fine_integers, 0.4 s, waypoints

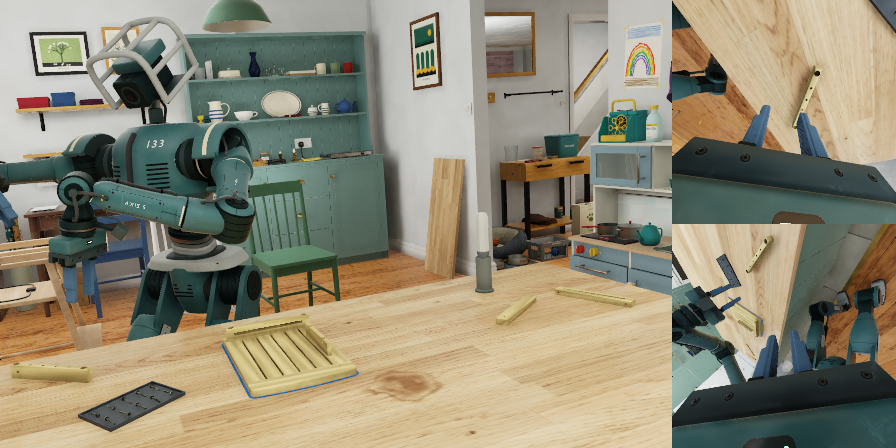R 375 -173 293, 1 64 -77, -28 -73 -62, 18. L 486 129 160, -1 -16 -99, 99 10 -2, 38. Base. Camera 1344 1057 447, -91 -39 -16, -38 92 -8
37454,-17264,29316,-24215,3458,1176,1785,48576,12901,15994,20354,22514,-1884,3830,0,0,0

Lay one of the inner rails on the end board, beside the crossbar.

37451,-17261,29306,-24206,3454,1181,1786,53795,11017,4996,21094,23300,-17,3830,-12,15,2
